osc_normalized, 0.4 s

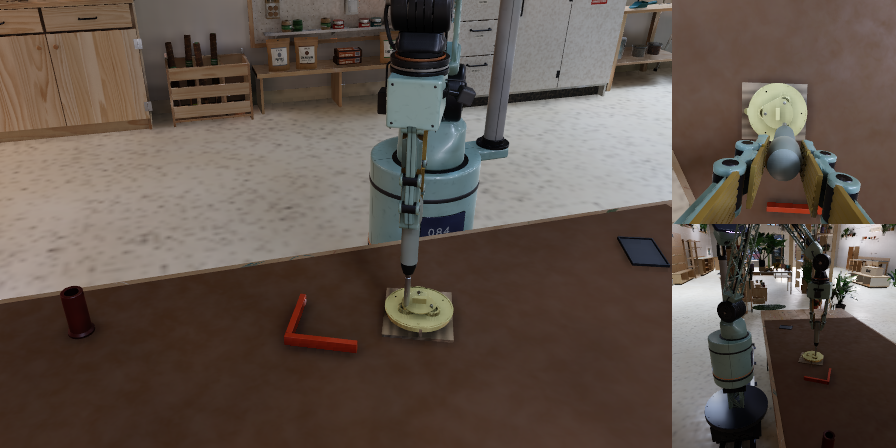R 519 -267 241, 1 0 -100, 86 -51 1, 36. Base. Camera 1366 -654 736, -83 25 -49, 29 96 0

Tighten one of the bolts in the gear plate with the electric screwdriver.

[0.004, -0.001, 0.029, 0.000, 0.000, 0.000, 0.73, 0.000, 0.000, 0.000]
